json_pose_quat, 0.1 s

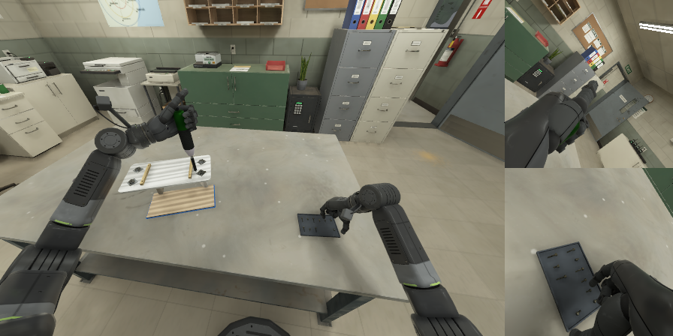R 485 -242 805, -16 -13 -98, 77 60 -21, 47, tips 15 4 123, 15 89 124, 6 43 74, -10 41 66, -22 39 60. L 539 222 1179, 5 -100 6, -99 -5 -10, 0, tips 66 -95 79, 22 -44 80, 5 -41 79, -11 -38 77, -29 -46 78. Base. Head 7 38. Camera 104 12 1378, 75 10 -65, 13 -99 -1
{"right": {"position": [0.485, -0.242, 0.805], "rotation": [0.045, -0.438, -0.893, 0.095], "gripper": 0.047, "thumb": [0.015, 0.004, 0.123], "index": [0.015, 0.089, 0.124], "middle": [0.006, 0.043, 0.074], "ring": [-0.010, 0.041, 0.066], "little": [-0.022, 0.039, 0.060]}, "left": {"position": [0.539, 0.222, 1.179], "rotation": [0.477, 0.471, -0.496, 0.551], "gripper": 0.000, "thumb": [0.066, -0.095, 0.079], "index": [0.022, -0.044, 0.080], "middle": [0.005, -0.041, 0.079], "ring": [-0.011, -0.038, 0.077], "little": [-0.029, -0.046, 0.078]}, "base": [0.000, 0.000, 0.000], "head": [0.129, 0.659]}

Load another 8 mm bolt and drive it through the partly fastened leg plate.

{"right": {"position": [0.485, -0.241, 0.805], "rotation": [0.045, -0.438, -0.893, 0.094], "index": [0.015, 0.089, 0.123], "middle": [0.006, 0.044, 0.074], "little": [-0.021, 0.040, 0.059]}, "left": {"position": [0.537, 0.218, 1.178], "rotation": [0.475, 0.472, -0.499, 0.550], "gripper": 0.001, "thumb": [0.064, -0.096, 0.080], "index": [0.022, -0.045, 0.076], "middle": [0.006, -0.043, 0.074], "ring": [-0.011, -0.039, 0.073], "little": [-0.029, -0.046, 0.076]}}
